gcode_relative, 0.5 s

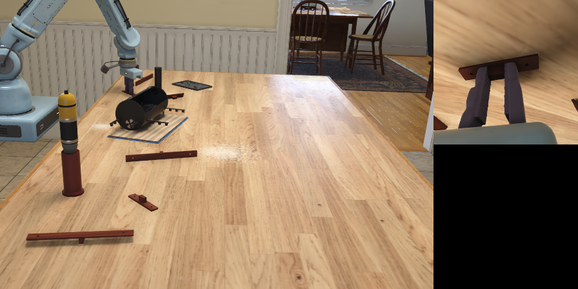R 429 243 17, 0 0 -100, -67 74 0, 17. Base. Camera 819 -1666 488, -2 94 -34, 100 3 3

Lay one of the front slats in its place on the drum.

G91 G1 X0.0 Y-0.1 Z6.0 A0.0 B0.0 C0.0 S14.5
